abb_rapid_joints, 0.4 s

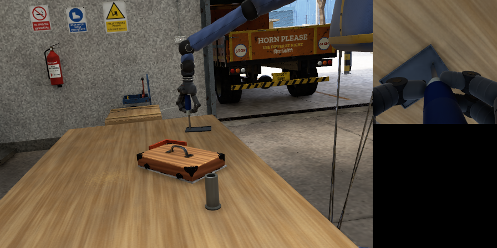R joints 77 49 -104 76 -62 -6 152, 828 -496 867, 6 -3 -100, 82 -57 7, 17, tips 0 -21 157, 15 15 159, -15 22 159. Torso joints 902. Base. Camera 542 1303 1222, 16 -96 -23, -99 -15 -8
MoveAbsJ [77.4,49.5,-104.4,76.4,-62.5,-6.2,152.0], vmax, fine, tool0;
g_MoveTo 16.7;
Set_thumb [0.0,-20.7,157.0];
Set_index [15.2,15.2,159.0];
Set_middle [-15.2,21.8,159.2];
Set_torso [901.8];
Set_base [0.0,0.0,0.0];

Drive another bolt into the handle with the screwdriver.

MoveAbsJ [77.4,47.9,-104.1,76.1,-62.9,-6.5,153.2], vmax, fine, tool0;
g_MoveTo 1.7;
Set_thumb [0.0,-8.5,151.2];
Set_index [15.2,9.6,156.0];
Set_middle [-15.2,4.0,149.3];
